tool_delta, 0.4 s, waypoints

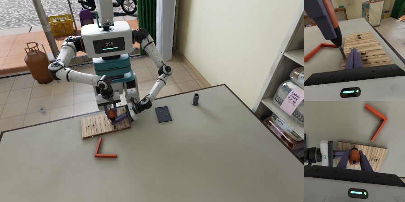R -259 863 839, 0 100 0, -96 0 -30, 38. L -277 962 879, -88 39 -27, -29 0 96, 2. Base. Camera 1761, -1 66 75, 100 2 0

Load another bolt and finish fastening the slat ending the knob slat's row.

R499500504500500500490 L495499502500500500498
